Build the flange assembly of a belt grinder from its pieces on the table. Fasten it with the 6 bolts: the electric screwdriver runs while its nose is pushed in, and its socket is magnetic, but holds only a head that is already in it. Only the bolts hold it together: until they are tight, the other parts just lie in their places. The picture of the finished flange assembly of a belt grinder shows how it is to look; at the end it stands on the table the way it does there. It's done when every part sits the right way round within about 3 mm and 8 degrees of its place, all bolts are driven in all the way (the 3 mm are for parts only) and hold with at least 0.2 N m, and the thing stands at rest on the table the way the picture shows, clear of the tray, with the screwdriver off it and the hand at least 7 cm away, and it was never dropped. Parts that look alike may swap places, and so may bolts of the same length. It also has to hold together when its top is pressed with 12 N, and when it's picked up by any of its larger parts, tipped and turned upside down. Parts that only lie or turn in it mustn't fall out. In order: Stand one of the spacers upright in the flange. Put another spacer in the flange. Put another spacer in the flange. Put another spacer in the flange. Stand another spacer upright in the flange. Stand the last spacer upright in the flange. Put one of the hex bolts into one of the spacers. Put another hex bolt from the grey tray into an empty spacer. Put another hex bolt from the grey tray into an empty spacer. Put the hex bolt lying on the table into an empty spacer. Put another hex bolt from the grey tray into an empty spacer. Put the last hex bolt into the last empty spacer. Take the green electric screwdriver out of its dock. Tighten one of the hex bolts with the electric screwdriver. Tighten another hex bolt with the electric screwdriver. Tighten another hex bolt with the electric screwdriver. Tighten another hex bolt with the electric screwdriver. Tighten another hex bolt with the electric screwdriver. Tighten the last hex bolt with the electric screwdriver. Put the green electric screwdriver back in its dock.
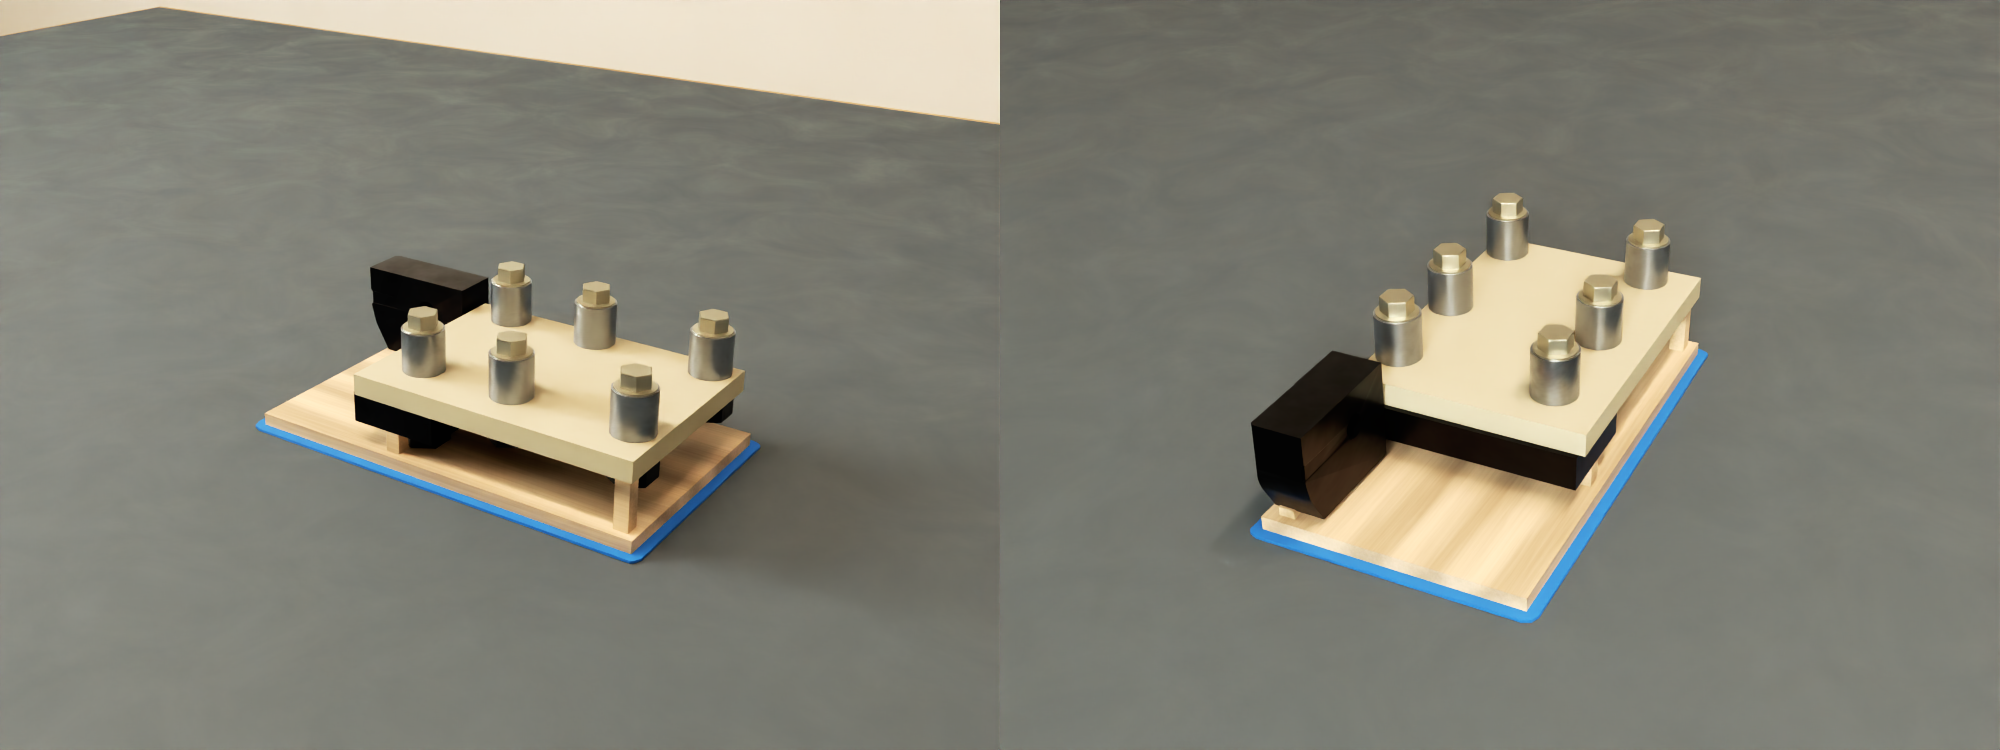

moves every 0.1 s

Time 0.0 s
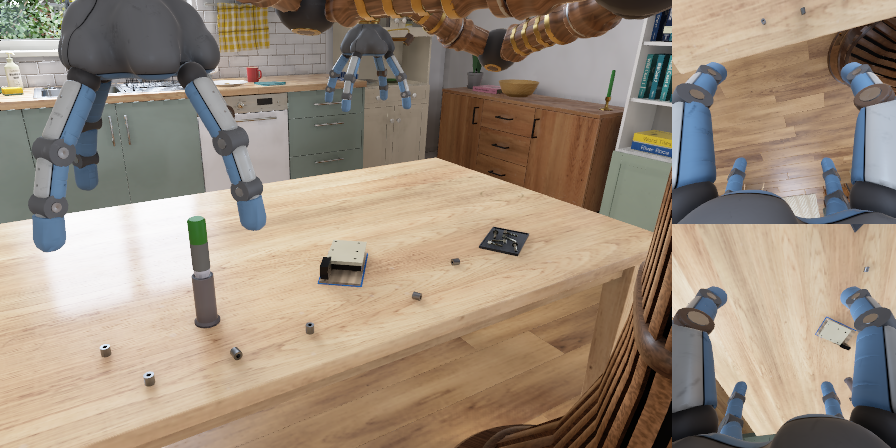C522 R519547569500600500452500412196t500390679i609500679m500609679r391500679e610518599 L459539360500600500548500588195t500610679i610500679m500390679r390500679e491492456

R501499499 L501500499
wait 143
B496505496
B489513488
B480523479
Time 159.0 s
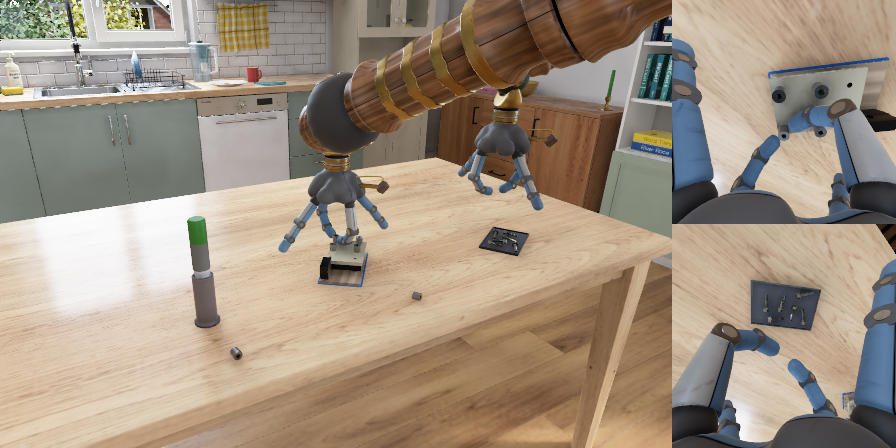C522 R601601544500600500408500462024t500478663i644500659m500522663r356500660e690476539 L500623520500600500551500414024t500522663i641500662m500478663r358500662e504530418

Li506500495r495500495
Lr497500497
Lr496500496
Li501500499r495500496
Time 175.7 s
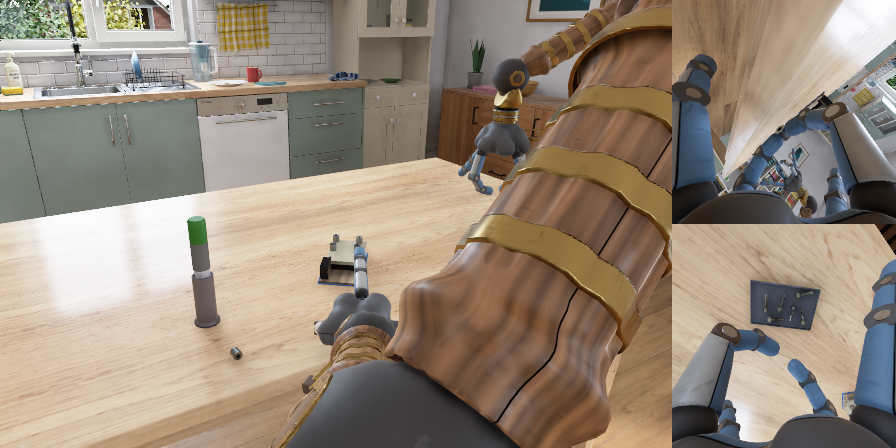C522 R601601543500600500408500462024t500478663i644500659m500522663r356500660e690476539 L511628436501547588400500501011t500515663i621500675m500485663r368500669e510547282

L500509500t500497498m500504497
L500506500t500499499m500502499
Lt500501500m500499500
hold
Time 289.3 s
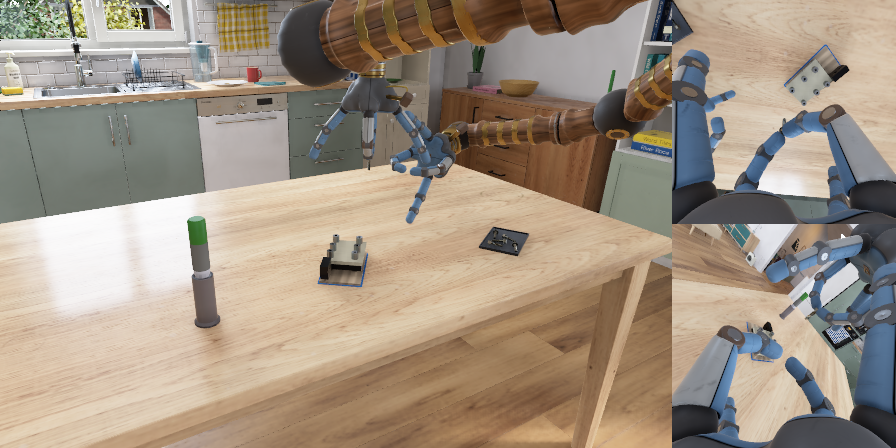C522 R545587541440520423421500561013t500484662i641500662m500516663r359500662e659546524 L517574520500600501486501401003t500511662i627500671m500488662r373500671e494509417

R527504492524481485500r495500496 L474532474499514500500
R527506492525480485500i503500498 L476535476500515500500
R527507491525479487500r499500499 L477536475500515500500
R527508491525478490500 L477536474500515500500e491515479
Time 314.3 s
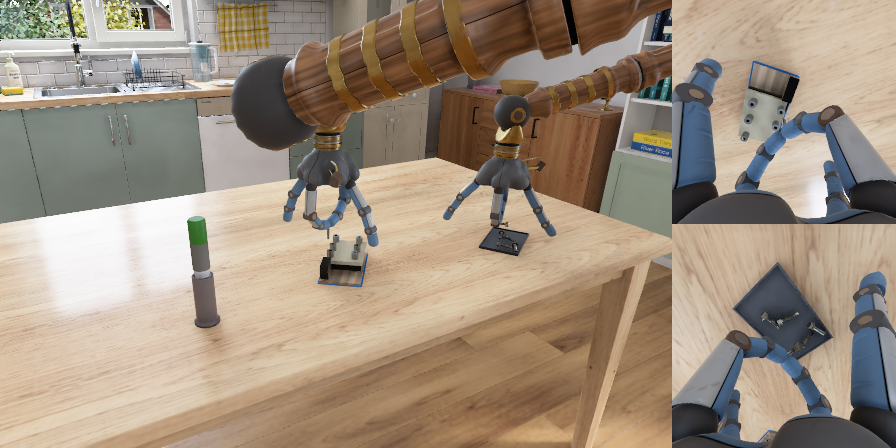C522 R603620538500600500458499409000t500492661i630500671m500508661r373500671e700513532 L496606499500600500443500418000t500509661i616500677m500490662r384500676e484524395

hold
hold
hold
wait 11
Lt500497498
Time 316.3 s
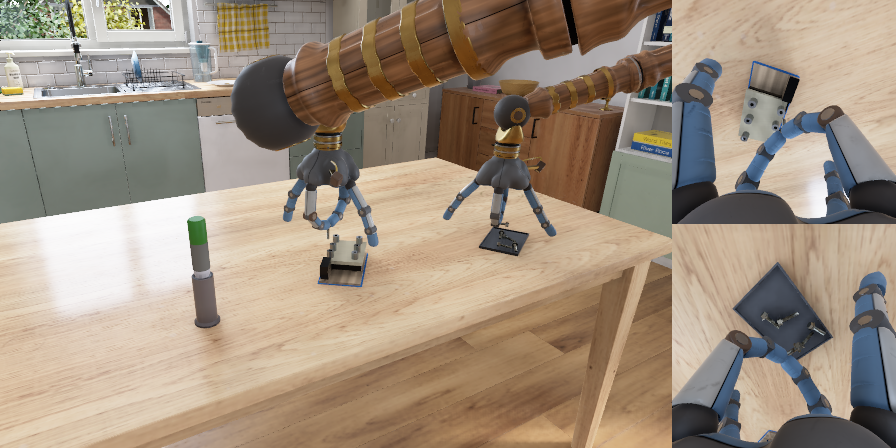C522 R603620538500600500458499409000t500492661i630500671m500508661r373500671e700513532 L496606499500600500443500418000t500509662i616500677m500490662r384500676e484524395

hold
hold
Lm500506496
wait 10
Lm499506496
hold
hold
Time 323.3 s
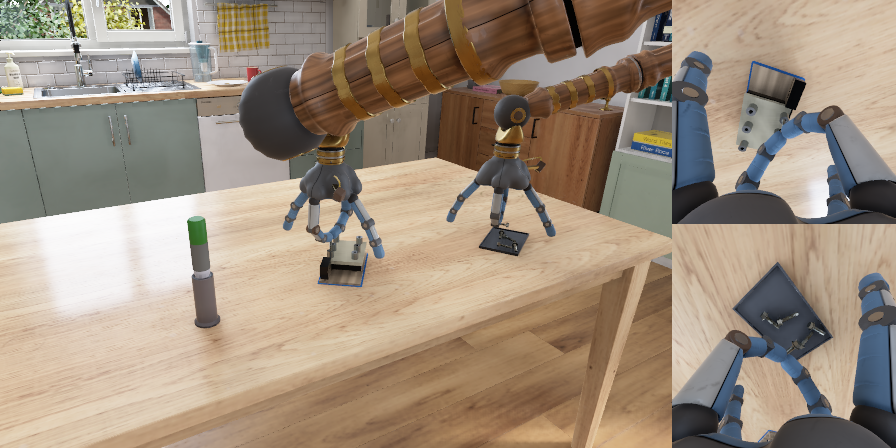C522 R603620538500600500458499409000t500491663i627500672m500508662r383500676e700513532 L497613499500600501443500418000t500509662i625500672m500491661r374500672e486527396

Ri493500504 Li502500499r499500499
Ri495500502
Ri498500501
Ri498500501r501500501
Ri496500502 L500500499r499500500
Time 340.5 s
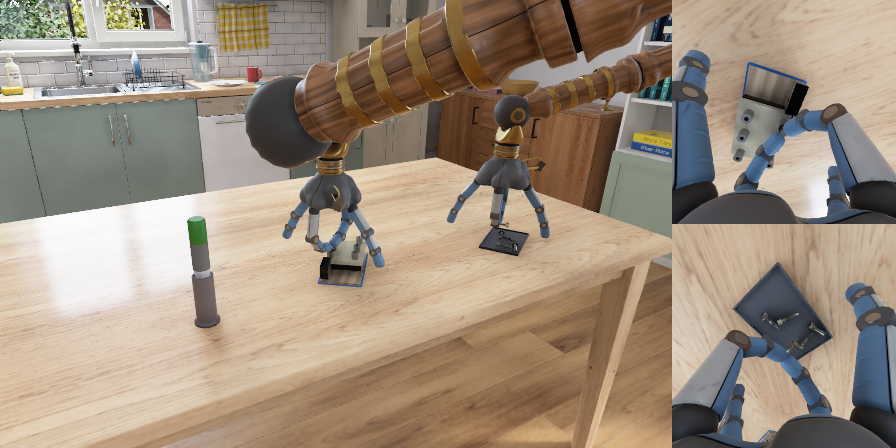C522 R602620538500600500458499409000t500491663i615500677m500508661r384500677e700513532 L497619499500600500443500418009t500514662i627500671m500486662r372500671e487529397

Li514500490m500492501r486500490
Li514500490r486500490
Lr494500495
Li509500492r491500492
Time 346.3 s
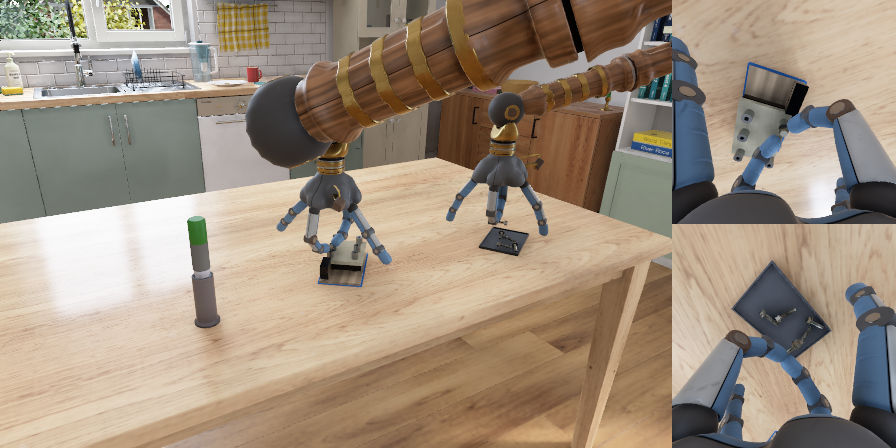C522 R600618538504600497450500414000t500491663i615500677m500508661r385500677e696513533 L497619499500600500443500418021t500520662i643500660m500480663r354500658e487529397

R477483499493523490500
R474481499491526489500e456501510
R472480499489528490500
R472480499488529491500
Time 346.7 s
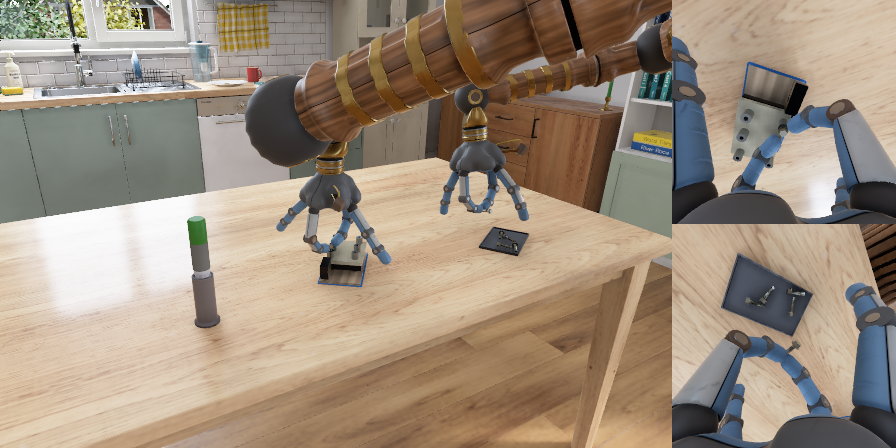C522 R590610538515597480421500439000t500491663i615500677m500508661r385500677e679514537 L497619499500600500443500418021t500520662i643500660m500480663r354500658e487529397

R473481499487529493500e467507503 L501496499
R474480500486528494500 L500489499
R475480500485528496500 L501482499501499500500e496491502
R474481499484528497500 L503476500501497500500
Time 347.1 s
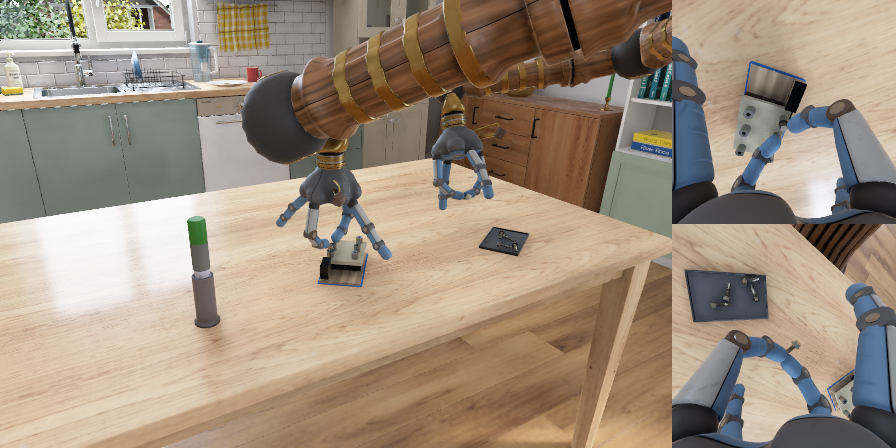C522 R578602537510589455402500479000t500491663i615500677m500508661r385500677e669517538 L497615499500600500443500418021t500520662i643500660m500480663r354500658e486527396

R474482500483527499500 L506471504500494500500
R472482501482526501500e487515495 L510467510500491500500
R472483502480525503500 L514463515500488500500
R472485502478523505500 L516461516499487500500
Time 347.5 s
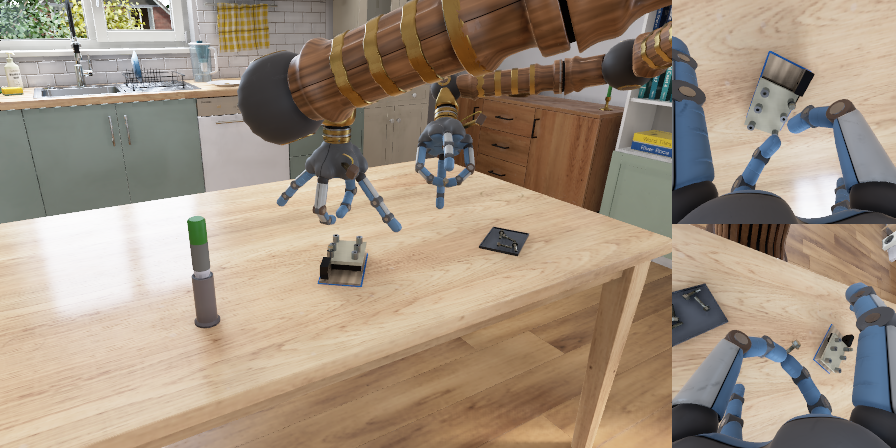C522 R565593537487572432402500519000t500491663i615500677m500508661r385500677e664524535 L501601504499600501455500411021t500520662i643500660m500480663r354500658e486522400

R472488502477522508500 L517460517499486499500e507482523
R472489503477520510500e489529487 L516458516500486500500
R472490503477519512500 L516458515500486500500
R471490502477519514500 L517458516500486500500
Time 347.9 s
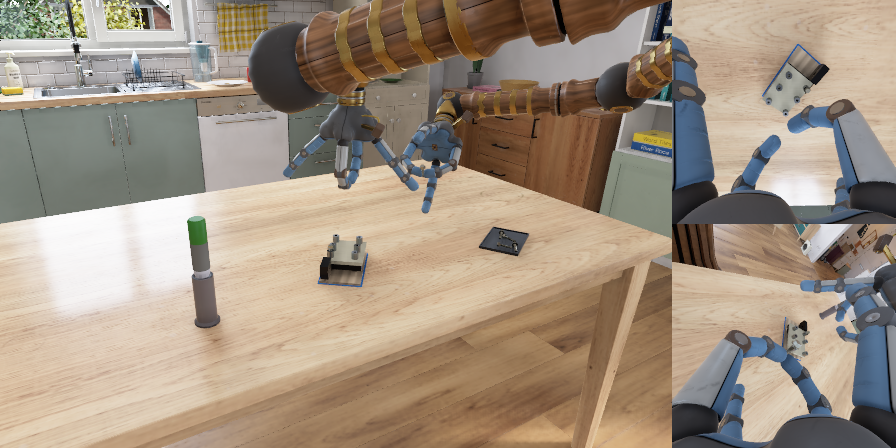C522 R551587539457542420412501547000t500491663i615500677m500508661r385500677e661536530 L508583511499600500475500403021t500520662i643500660m500480663r354500658e488514408

R471491501478518515500 L518464517500488500500
R471492500480517516500e488532478 L521471519500490500500e516484525
R472493496485515514500 L522480521500493500500
R474495489490510510500 L523488523
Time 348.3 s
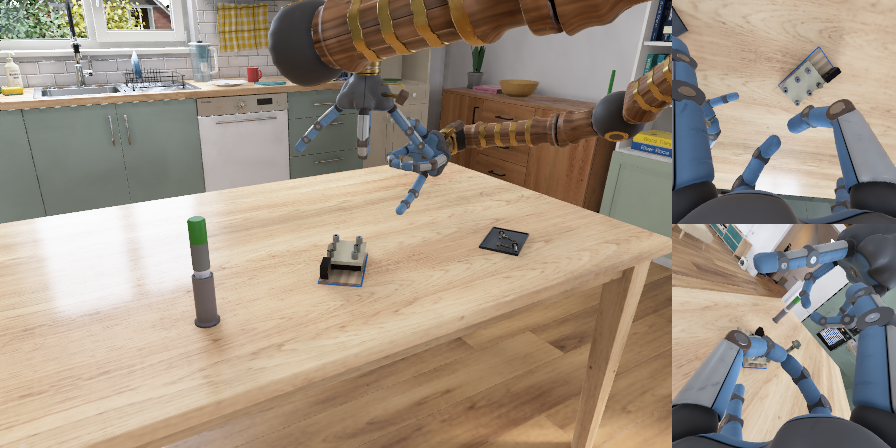C522 R538582540434507426425501567000t500491663i615500677m500508661r385500677e657550521 L517571520499600500491500400021t500520662i643500660m500480663r354500658e494507418

R478497484495506506500 L524494523501499500500
R484498484 L523497522501499500500e524493525
R491499488 L520499518
L515499514
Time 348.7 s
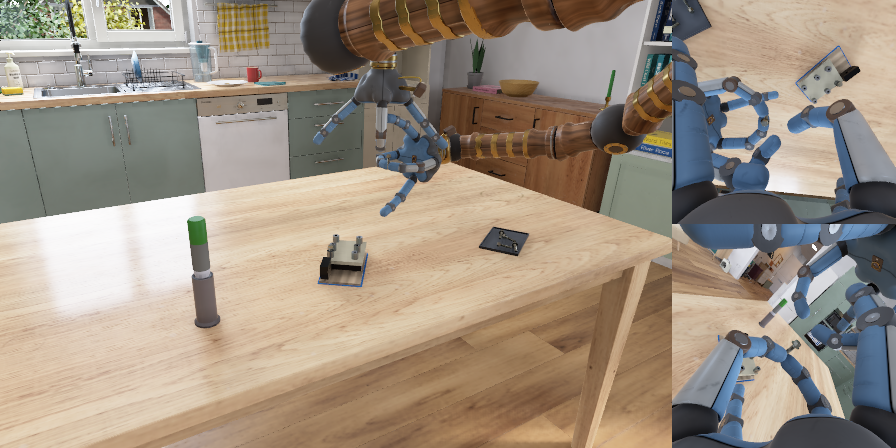C522 R530581534430500429429500570000t500491663i615500677m500508661r385500677e656555517 L526569531500600500492500400021t500520662i643500660m500480663r354500658e503504429

L509500507
L503499502
hold
hold
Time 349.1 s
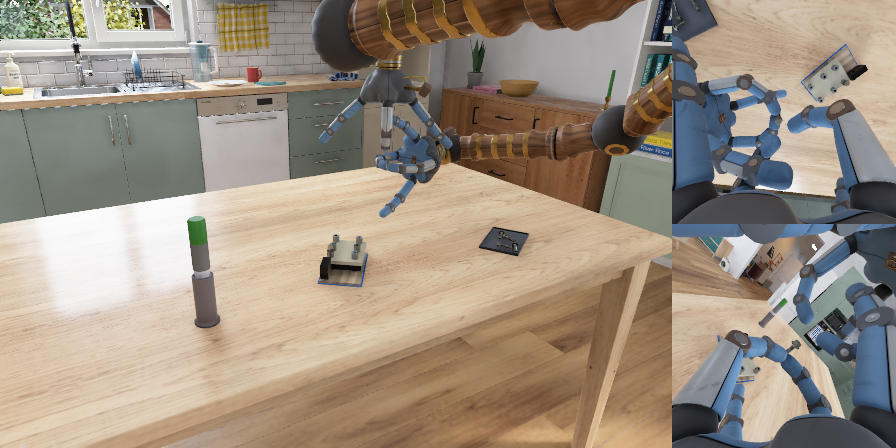C522 R530582534430500429429500570000t500491663i615500677m500508661r385500677e656555517 L529569533500600500492500400021t500520662i643500660m500480663r354500658e506504431

hold
hold
hold
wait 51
L501499498
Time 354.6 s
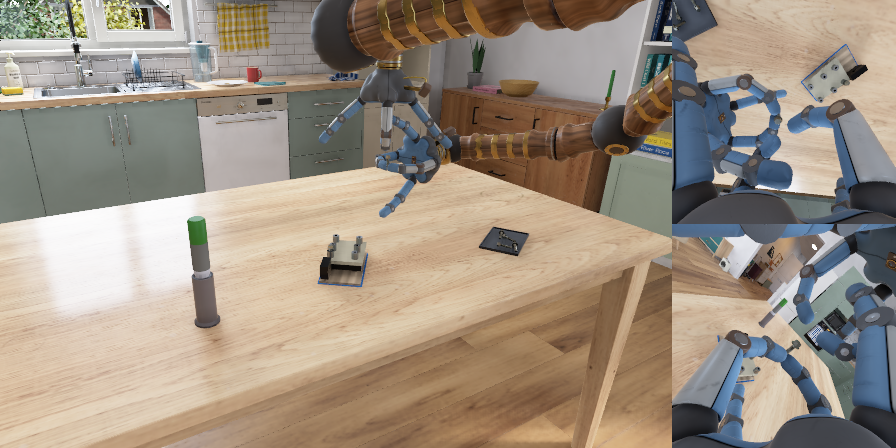C522 R530582534430500429429500570000t500491663i615500677m500508661r385500677e656555517 L529569533500600500492500400021t500520662i643500660m500480663r354500658e506504431

L502503499
L504508500
L505511501
L505512502
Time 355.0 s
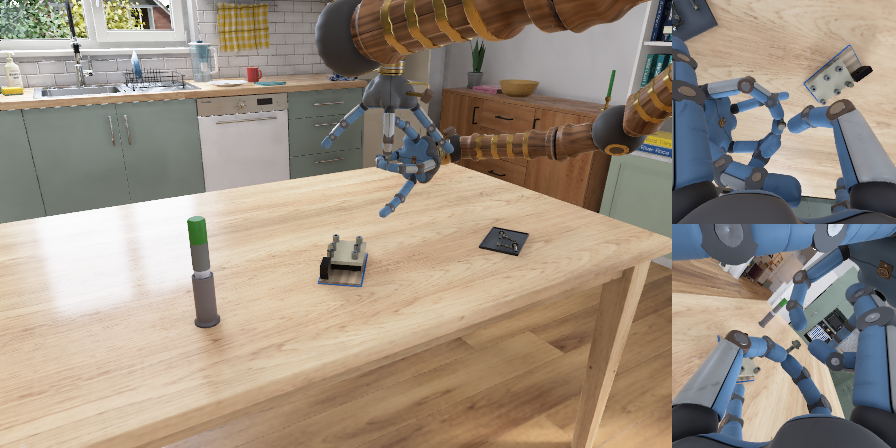C522 R530582534430500429429500570000t500491663i615500677m500508661r385500677e656555517 L530573534500600500492500400021t500520662i643500660m500480663r354500658e507506431

L503511500
L501509499
L500505498
hold
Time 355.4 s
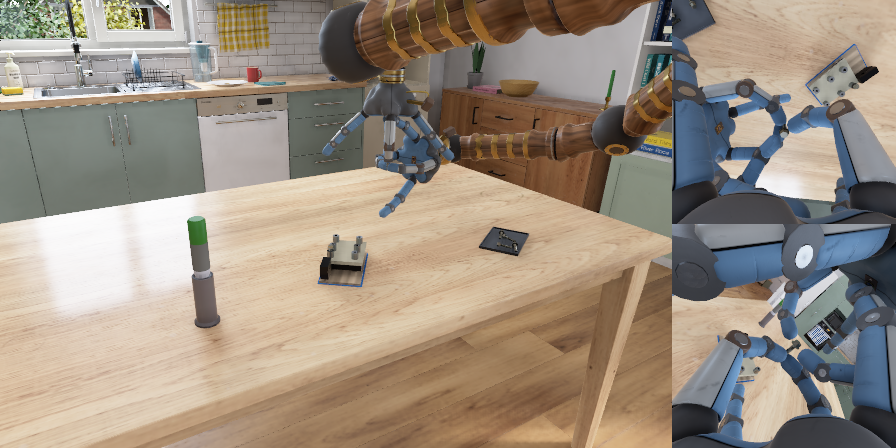C522 R530582534430500429429500570000t500491663i615500677m500508661r385500677e656555517 L531577534500600500492500400021t500520662i643500660m500480663r354500658e508508432

hold
hold
Lt500496500i503500497m500505500
hold
Rt500503498 Lt500496501m500505500
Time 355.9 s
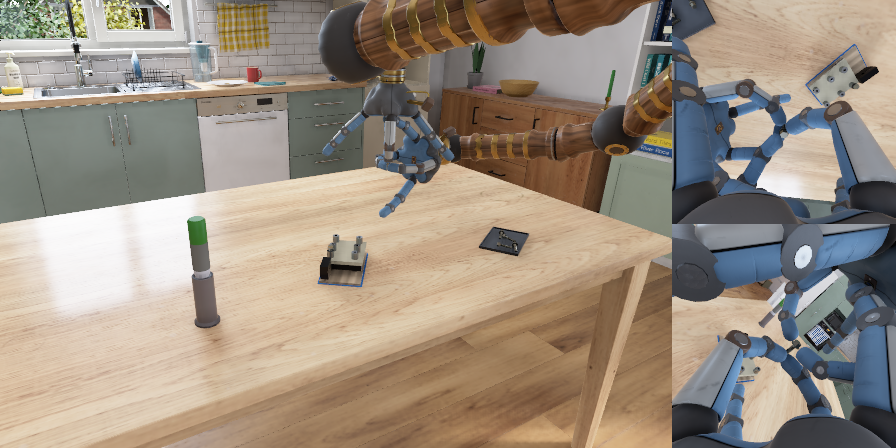C522 R530582534430500429429500570000t500491663i615500677m500508661r385500677e656555517 L531577534500600500492500400014t500517662i643500661m500483663r354500658e508508432

Lt500496501i503500497m500505500
Lt500495500m500505500
Lt500499500m500505500
Lt500499498i503500497m500503497r501500501
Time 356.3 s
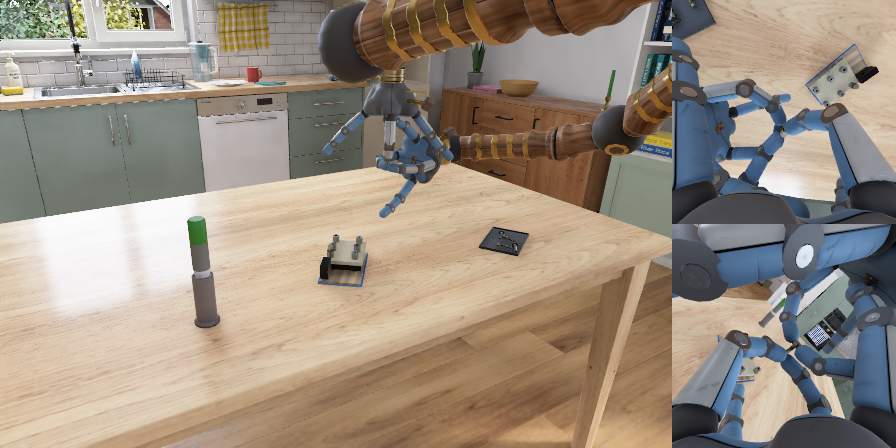C522 R530582534430500429429500570000t500491663i615500677m499508661r385500677e656555517 L531577534500600500492500400009t500515664i642500661m500486664r354500658e508508432

R500498498 Lt500497497i501500499m500505495r504500504
Rm501494495 Li498500502r507500506
Lt500495498i497500502r508500506
Lt500497499i497500502m500503499r508500506
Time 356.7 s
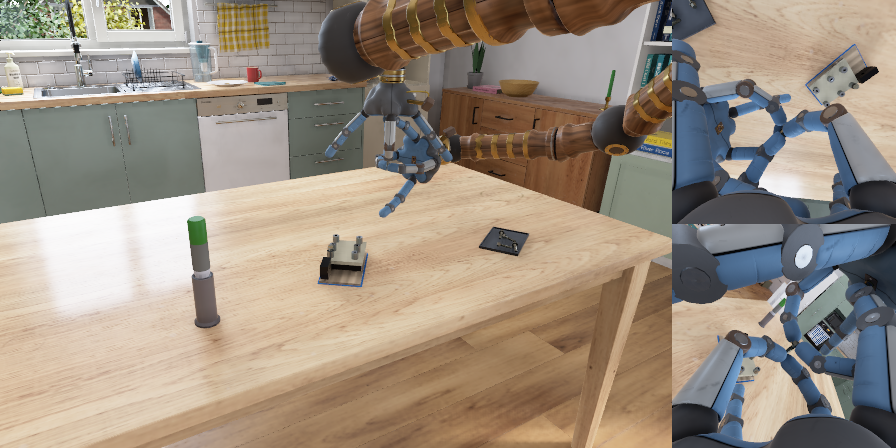C522 R530582534430500429429500570000t500491663i615500677m500508661r385500677e656555517 L531577534500600500492500400003t500511661i638500664m500489661r362500664e508508432

Rt500504497 Li497500502m500504498r508500506
Lt500498499i492500505r508500505
Lt500497498i492500505m500505497r508500505
Li492500505r508500505
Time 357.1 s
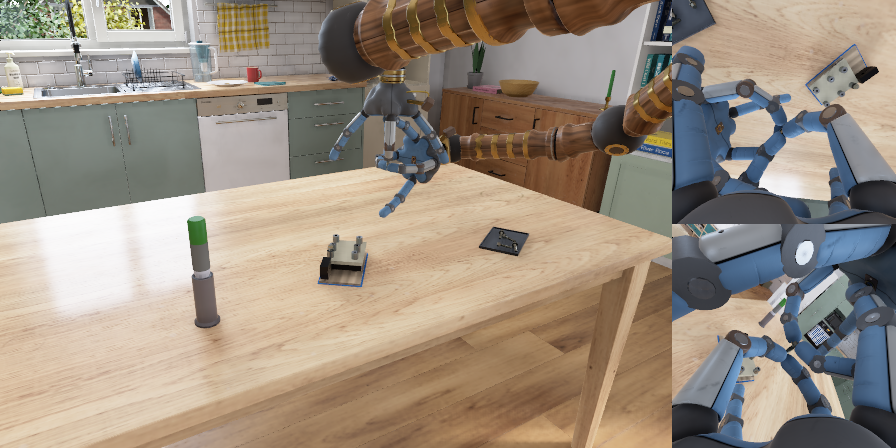C522 R530582534430500429429500570000t500491663i615500677m500508661r385500677e656555517 L531577534500600500492500400002t500511661i632500668m500490661r370500669e508508432

Li492500505r508500505
Li492500505r509500505
Li491500505r509500504
Li492500504r507500503
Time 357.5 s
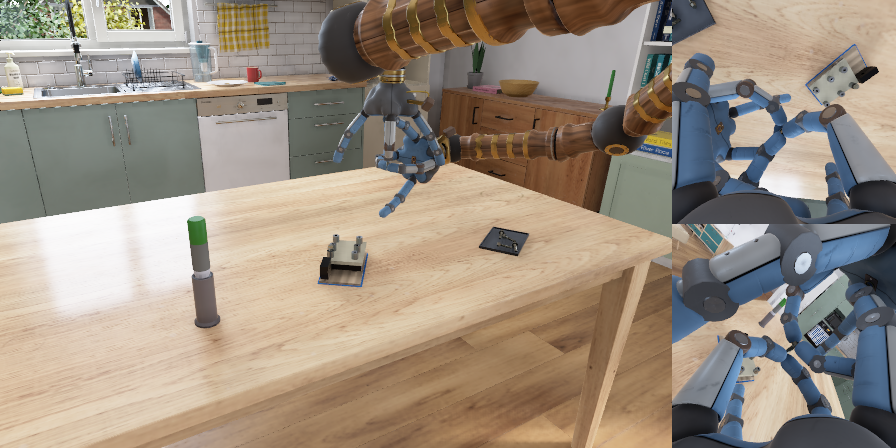C522 R530582534430500429429500570000t500491663i615500677m500508661r385500677e656555517 L531577534500600500492500400002t500511661i622500674m500490661r381500675e508508432

hold
Li495500502r502500501
hold
Lr501500501
hold
hold
Lm500504498
hold
hold
hold
hold
Lm500505497
hold
Rm501494496
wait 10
Lt500499499m500502499
Lt500501500m500500501
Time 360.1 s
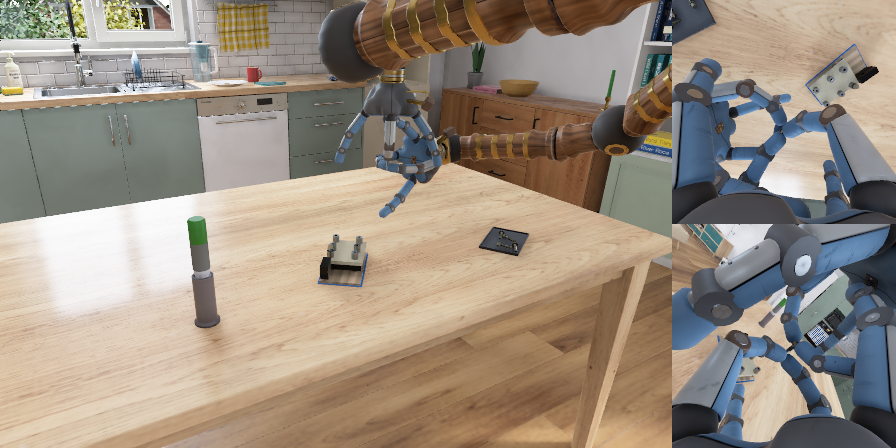C522 R530582534430500429429500570000t500491663i615500677m500508662r385500677e656555517 L531577534500600500492500400002t500511661i616500677m500490661r384500677e508508432

Lm500499500
Lt500502500m500498500
Lt500502500m500497500
Lt500504500m500496500
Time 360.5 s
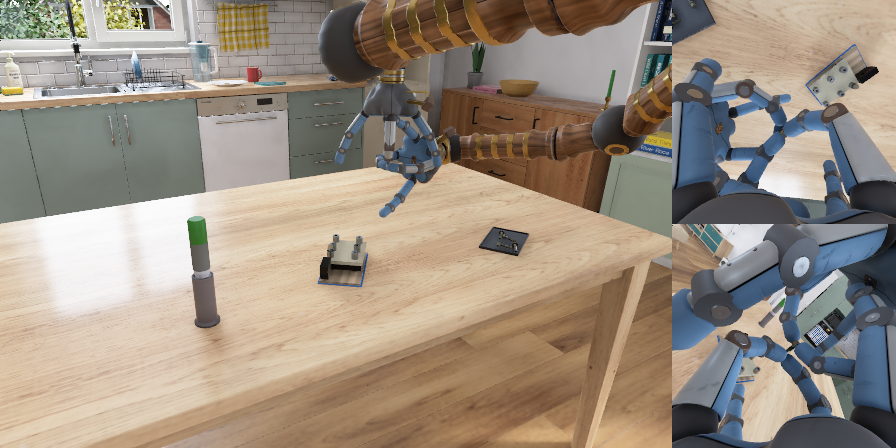C522 R530582534430500429429500570000t500491663i615500677m500508662r385500677e656555517 L531577534500600500492500400006t500513661i616500677m500488661r384500677e508508432

Lt500507501i514500493m500493501r486500493
Li517500491m500493501r481500489
Li517500490r481500489
Lt500502501i516500489m500497501r485500489
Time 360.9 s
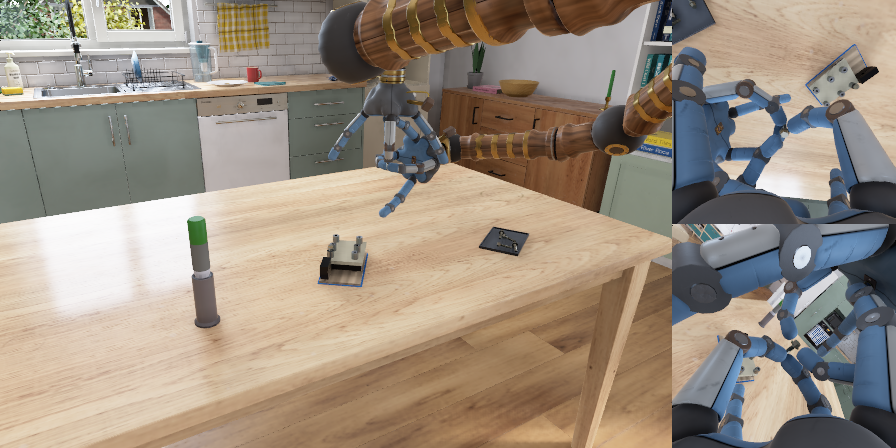C522 R530582534430500429429500570000t500491663i615500677m500508662r385500677e656555517 L531577534500600500492500400019t500520662i632500668m500481662r366500667e508508432

Li514500489m500498501r487500490
L499499498i511500491
Lr494500495
L499499498
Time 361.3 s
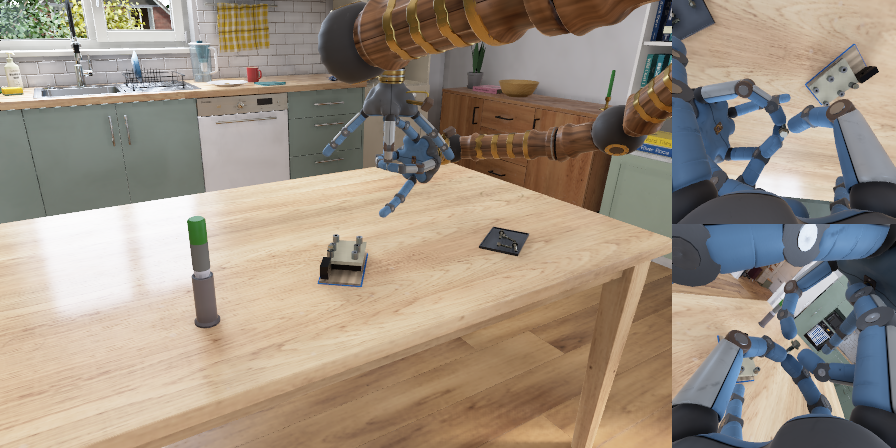C522 R530582534430500429429500570000t500491663i615500677m500508662r385500677e656555517 L531577534500600500492500400021t500521663i645500658m500480663r355500658e508508431

Lt500497500i502500499m500503500
Lt500495500m500505500r499500499
Lt500495500
Lt500495500m500505500
Rm500494496 Lt500495500m500505500
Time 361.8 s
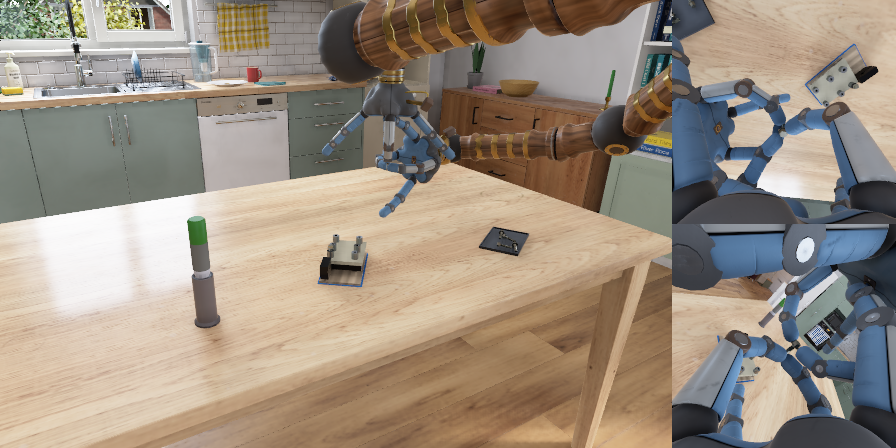C522 R530582534430500429429500570000t500491663i615500677m500508662r385500677e656555517 L530577534500600500492500400012t500515663i646500657m500484663r354500658e508508431

Lt500500499m500505500
Lt500499498m500502498
Lt500497497i497500502m500505495r504500503
Rm500494495 Li494500505r508500506
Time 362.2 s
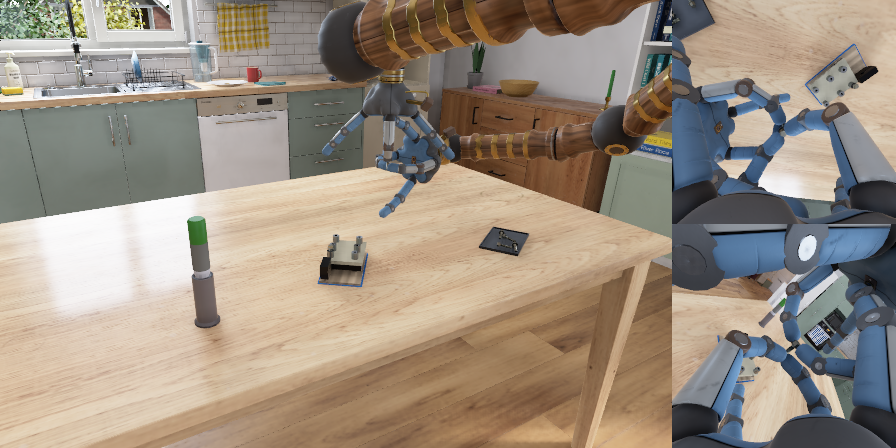C522 R530582534430500429429500570000t500491663i615500677m500508662r385500677e656555517 L530577534500600500492500400006t500513662i644500659m500487661r356500659e508508431

Li493500506m500503497r508500506
Li492500506m500502499r507500505
Lt500498499i492500506m500503498r506500505
Li492500506r507500505
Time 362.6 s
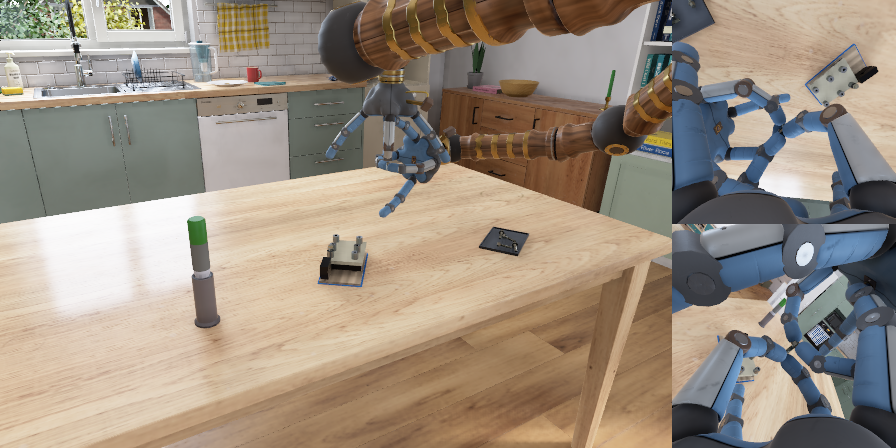C522 R530582534430500429429500570000t500491663i615500677m500508662r385500677e656555517 L530577534500600500492500400002t500511661i635500666m500489660r365500666e508508431

Lt500498499i492500505m500504498r508500505
Li492500505r508500505
Li492500505r508500505
Lt500498499i492500505r507500504
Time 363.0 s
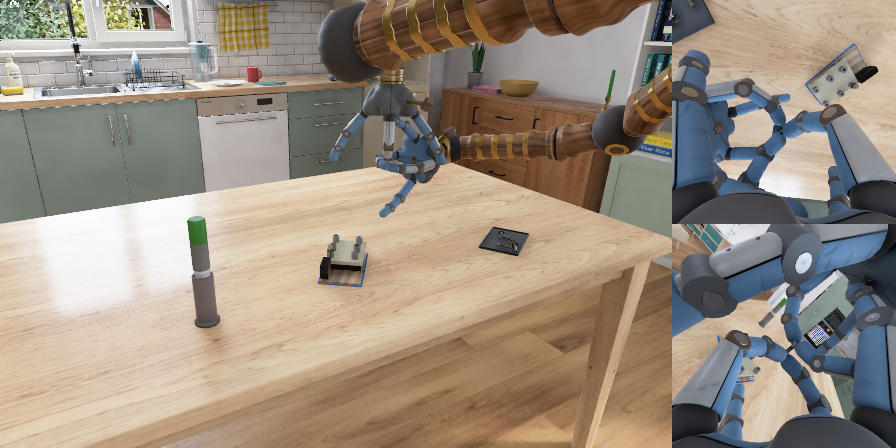C522 R530582534430500429429500570000t500491663i615500677m500508662r385500677e656555517 L530577534500600500492500400001t500511661i626500672m500490660r374500672e508508431

Li492500504r508500504
Lr508500504
hold
Li496500502r505500503
